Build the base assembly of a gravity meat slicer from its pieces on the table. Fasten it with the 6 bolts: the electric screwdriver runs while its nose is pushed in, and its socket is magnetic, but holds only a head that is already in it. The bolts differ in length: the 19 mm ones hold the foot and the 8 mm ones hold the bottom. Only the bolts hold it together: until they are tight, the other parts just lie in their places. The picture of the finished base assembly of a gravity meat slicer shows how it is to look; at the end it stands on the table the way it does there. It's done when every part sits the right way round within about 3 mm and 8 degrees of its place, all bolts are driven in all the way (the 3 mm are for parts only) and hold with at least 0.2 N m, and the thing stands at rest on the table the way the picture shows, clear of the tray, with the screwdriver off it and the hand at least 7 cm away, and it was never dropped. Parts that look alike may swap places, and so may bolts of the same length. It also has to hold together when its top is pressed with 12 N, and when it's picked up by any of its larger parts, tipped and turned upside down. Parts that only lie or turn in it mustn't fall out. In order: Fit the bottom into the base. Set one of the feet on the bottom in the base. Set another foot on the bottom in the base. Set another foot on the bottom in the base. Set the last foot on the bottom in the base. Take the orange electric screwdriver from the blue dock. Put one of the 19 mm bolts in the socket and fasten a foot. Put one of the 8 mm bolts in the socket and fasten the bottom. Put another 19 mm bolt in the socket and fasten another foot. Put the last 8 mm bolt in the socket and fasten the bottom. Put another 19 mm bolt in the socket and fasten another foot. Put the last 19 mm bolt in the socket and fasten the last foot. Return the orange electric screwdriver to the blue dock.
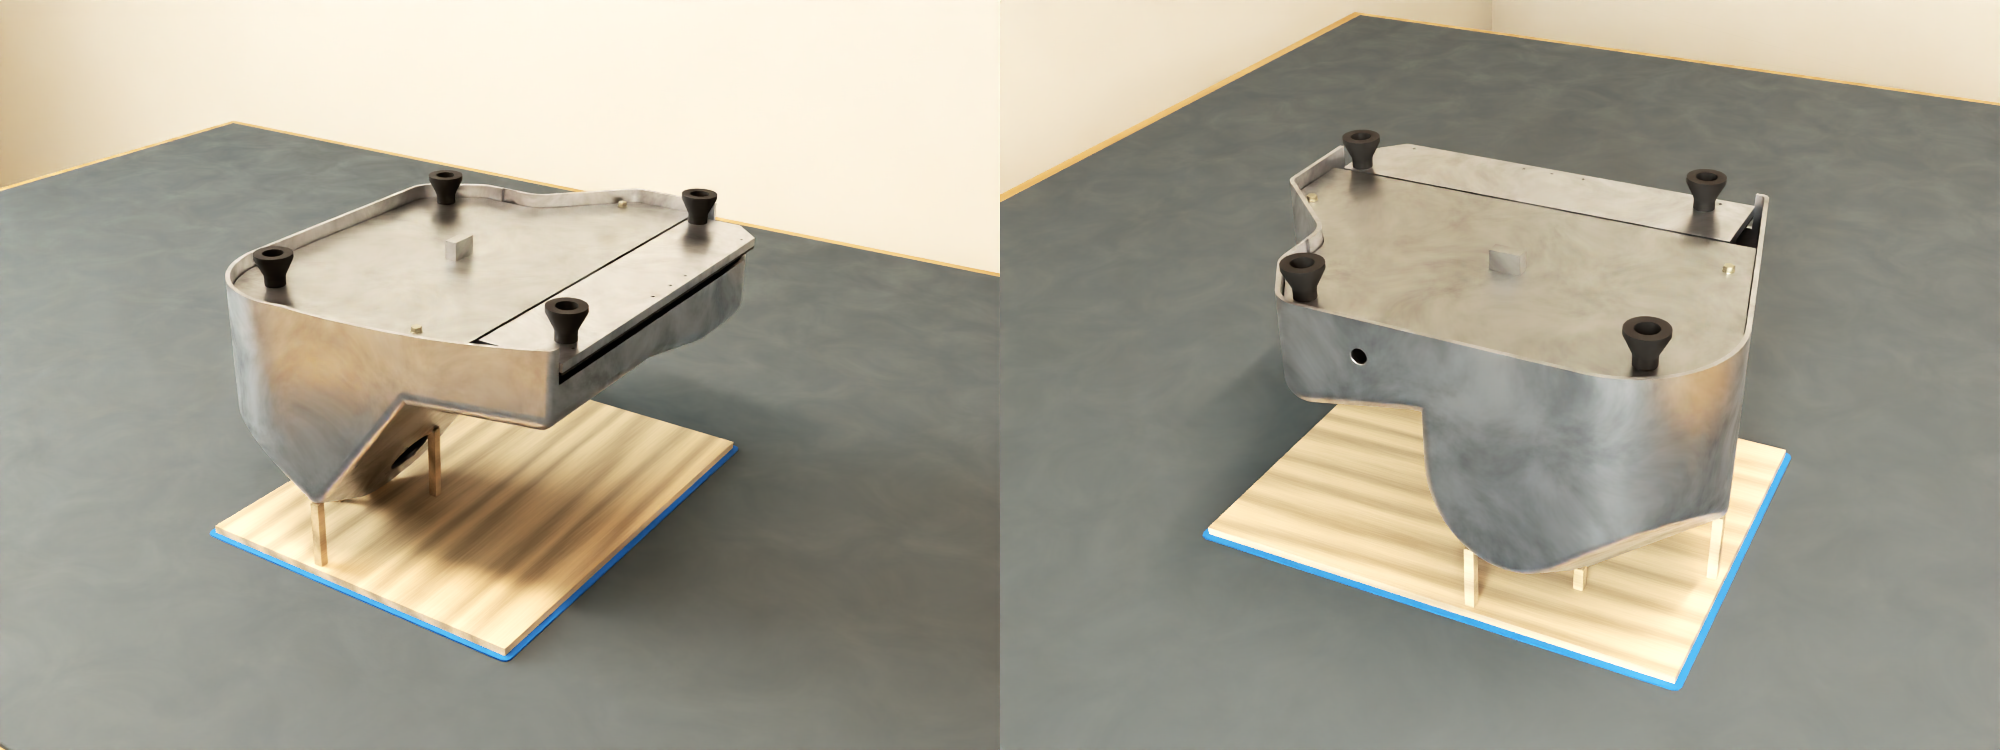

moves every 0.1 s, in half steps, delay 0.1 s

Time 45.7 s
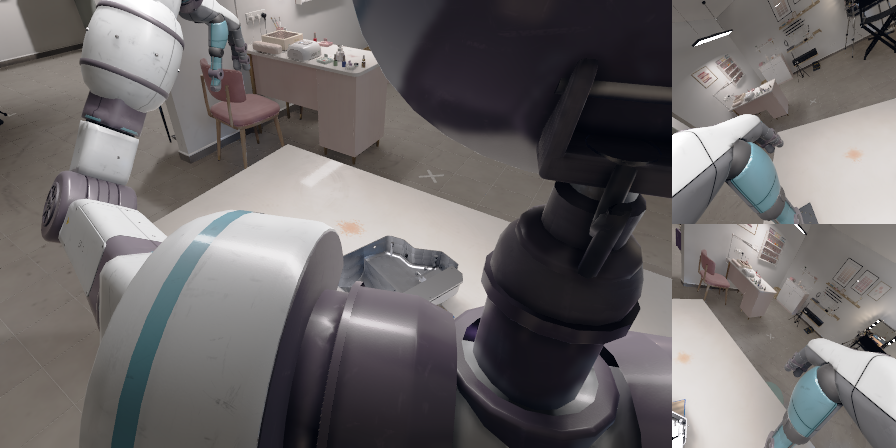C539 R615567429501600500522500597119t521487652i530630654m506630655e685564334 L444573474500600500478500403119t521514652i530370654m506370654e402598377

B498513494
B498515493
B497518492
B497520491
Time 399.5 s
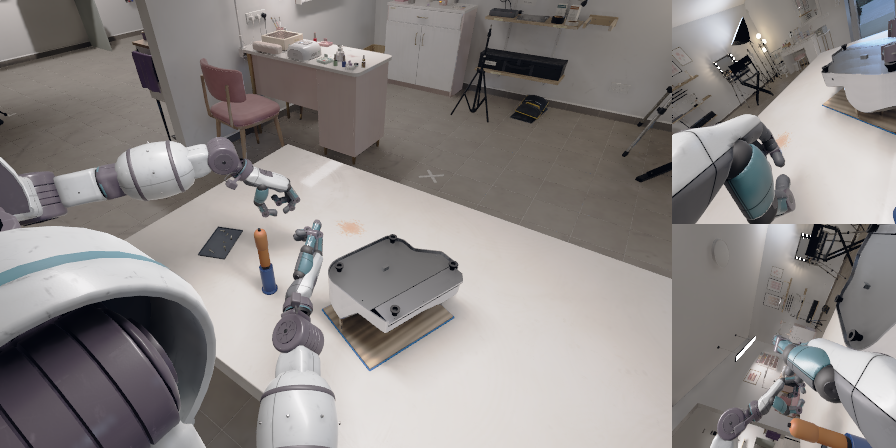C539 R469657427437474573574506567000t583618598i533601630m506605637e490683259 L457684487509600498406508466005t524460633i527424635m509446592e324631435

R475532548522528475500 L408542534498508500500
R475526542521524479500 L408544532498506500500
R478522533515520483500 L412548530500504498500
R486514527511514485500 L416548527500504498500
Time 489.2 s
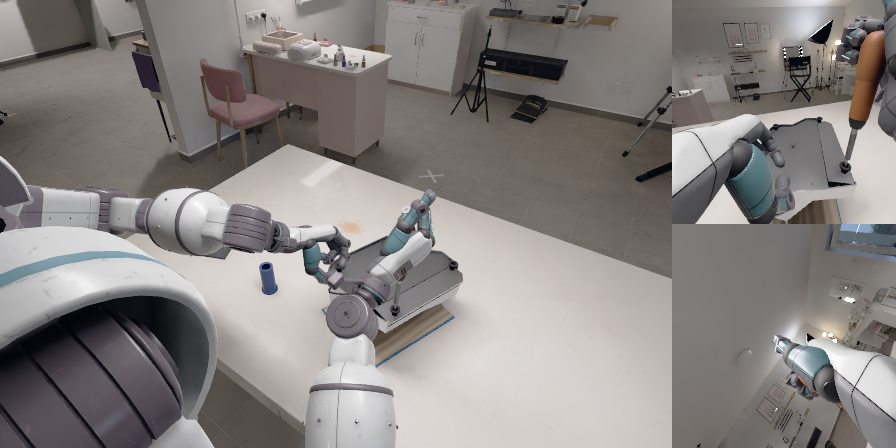C539 R535616406499469595595469491000t584618598i532561594m507560589e501678252 L504665405544588483446511416003t524459633i527425636m509446593e360643437

hold
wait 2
R500504500
R500508500
R500508502
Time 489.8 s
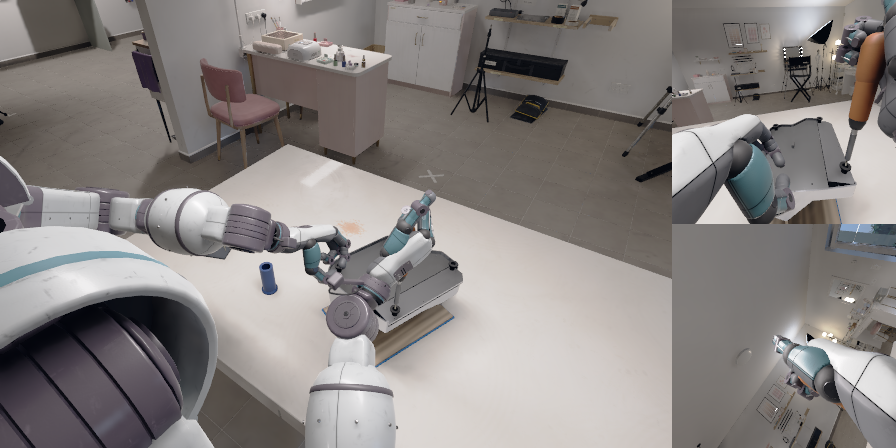C539 R535616406499469595595470491000t584618598i532561594m507560589e501678252 L504665405544588483446511416003t524459633i527425636m509446593e360643437

R500508502
hold
hold
hold
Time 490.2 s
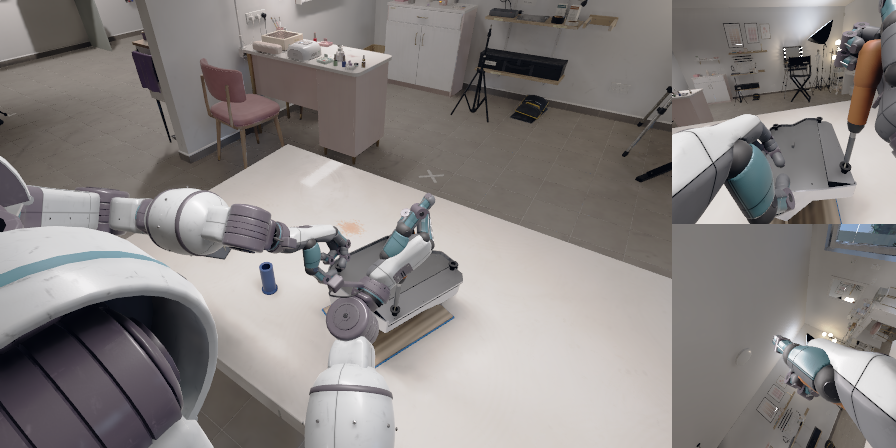C539 R536618406499469595595470491000t584618598i532561594m507560589e500678252 L504665405544588483446511416003t524459633i527425636m509446593e360643437

hold
hold
hold
hold
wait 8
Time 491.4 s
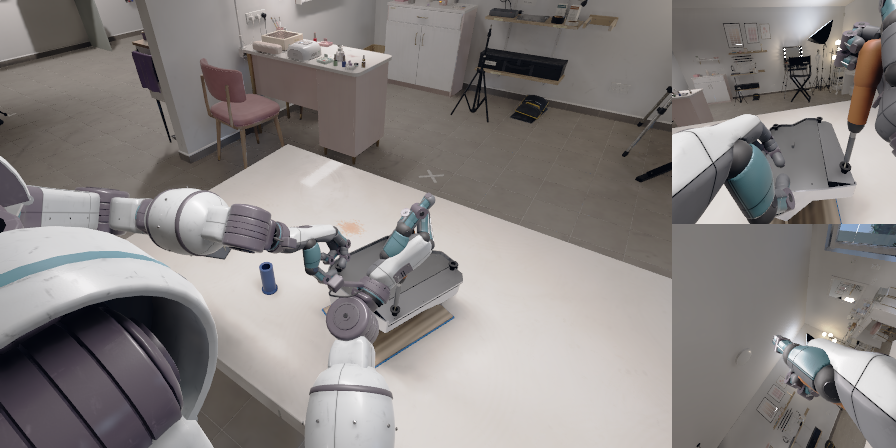C539 R536618406499469595595469491000t584618598i532561594m507560589e500678252 L504665405544588483446511416003t524459633i527425636m509446593e360643437

hold
hold
hold
hold
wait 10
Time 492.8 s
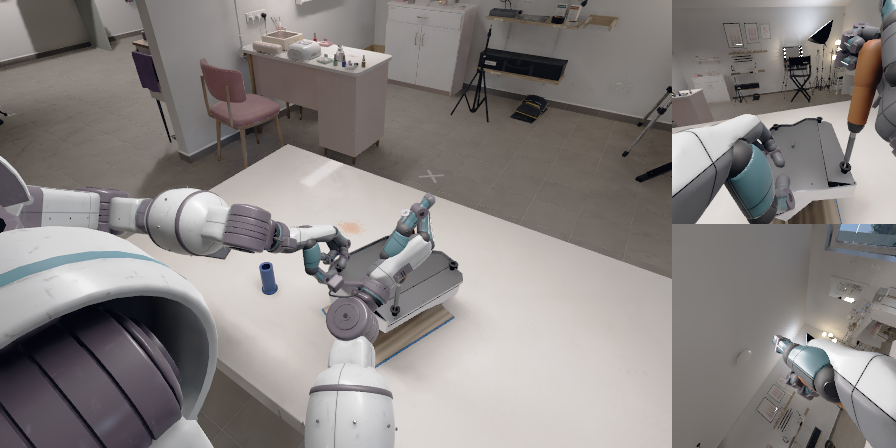C539 R536618406499469595595469491000t584618598i532561594m507560589e500678252 L504665405544588483446511416003t524459633i527425636m509446593e360643437

hold
hold
hold
hold
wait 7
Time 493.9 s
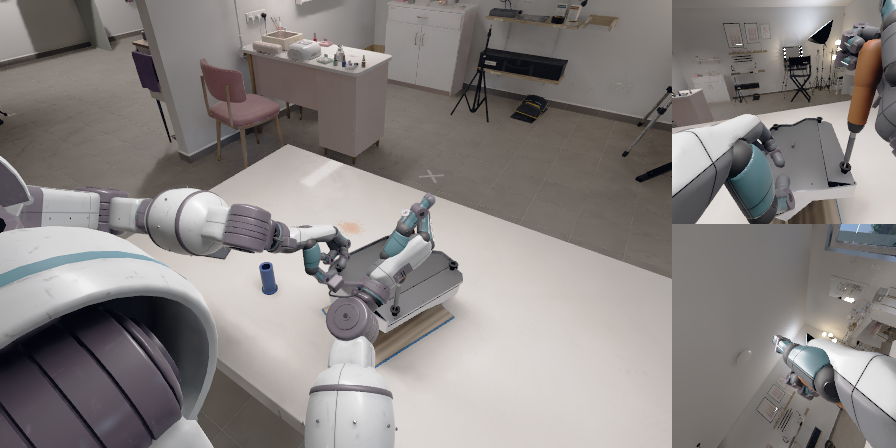C539 R536618406499469595595469491000t584618598i532561594m507560589e500678252 L504665405544588483446511416003t524459633i527425636m509446593e360643437

R500502500
hold
R498502500
hold
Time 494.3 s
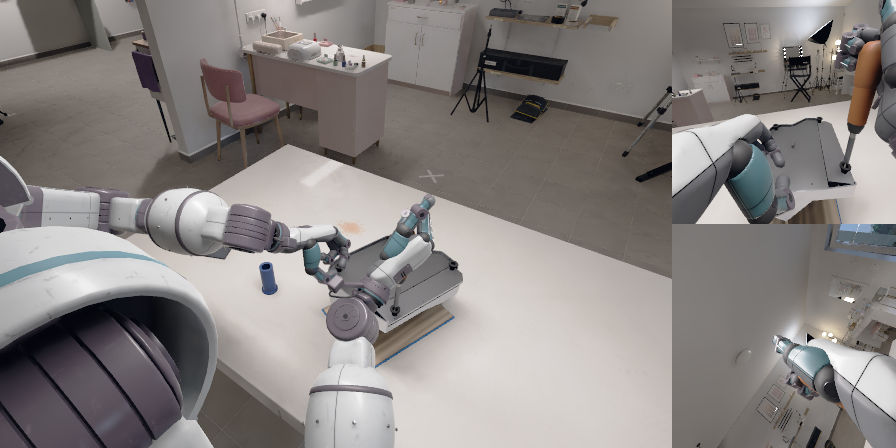C539 R536618406499469595595470491000t584618598i532561594m507560589e500678252 L504665405544588483446511416003t524459633i527425636m509446593e360643437

R500502498
hold
hold
R500500502
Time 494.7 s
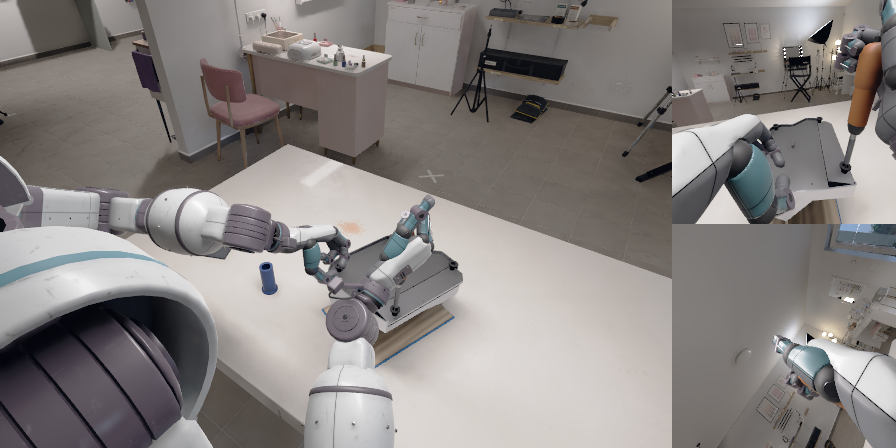C539 R535619406499469595595470491000t584618598i532561594m507560589e500678251 L504665405544588483446511416003t524459633i527425636m509446593e360643437

hold
R500500500
hold
hold
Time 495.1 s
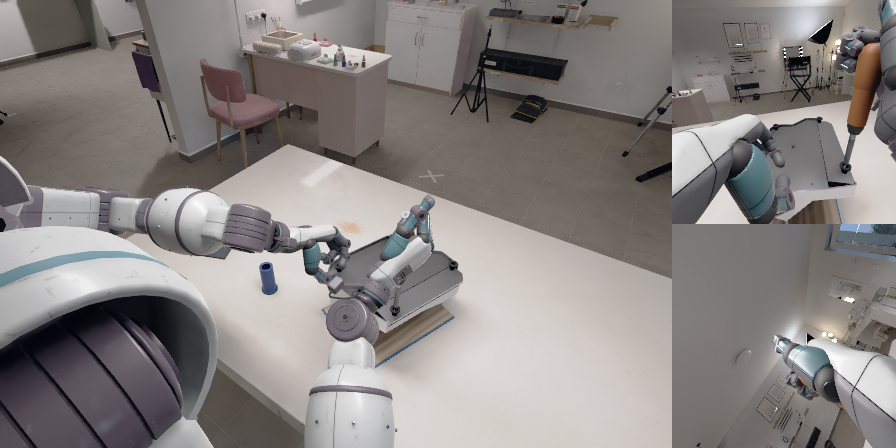C539 R536619406499469595595469491000t584618598i532561594m507560589e500678252 L504665405544588483446511416003t524459633i527425636m509446593e360643437

hold
hold
hold
hold
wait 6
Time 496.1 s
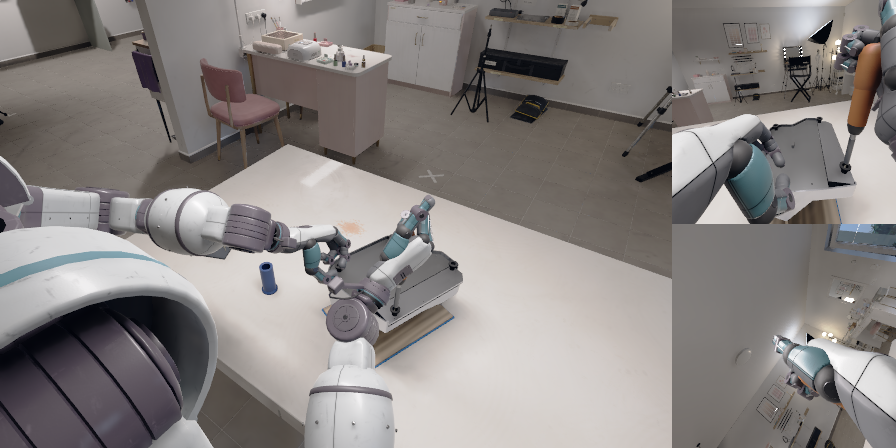C539 R536619406499469595595469491000t584618598i532561594m507560589e500678251 L504665405544588483446511416003t524459633i527425636m509446593e360643437

hold
hold
hold
hold
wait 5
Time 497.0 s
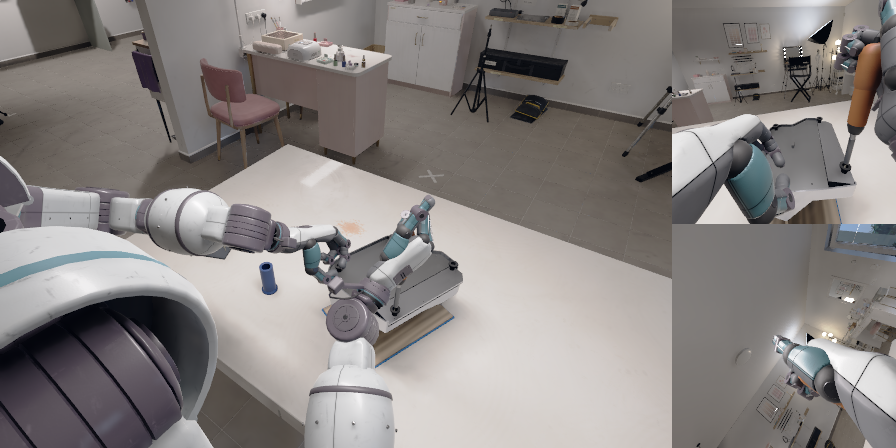C539 R536619406499469595595469491000t584618598i532561594m507560589e500678251 L504665405544588483446511416003t524459633i527425636m509446593e360643437

hold
hold
hold
hold
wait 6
